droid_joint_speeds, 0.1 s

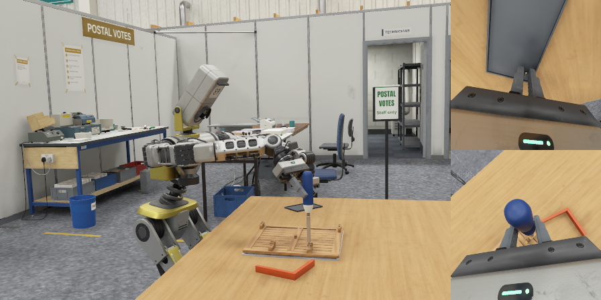R joints 96 29 -91 65 -125 66 -120, 707 -239 212, 70 -20 -69, -28 -96 -1, 33. L joints 69 76 -80 98 -97 80 -89, 407 415 15, 0 0 -100, -93 37 0, 11. Torso joints 312. Base. Camera 1326 -1593 529, -56 82 -12, 83 56 -4

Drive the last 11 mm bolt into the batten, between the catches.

[-0.01, 0.00, -0.01, 0.02, -0.01, 0.00, 0.02, 0.79, 0.00, -0.02, 0.00, -0.01, 0.00, 0.01, 0.01, 0.93, 0.000, 0.000, 0.000, 0.00]
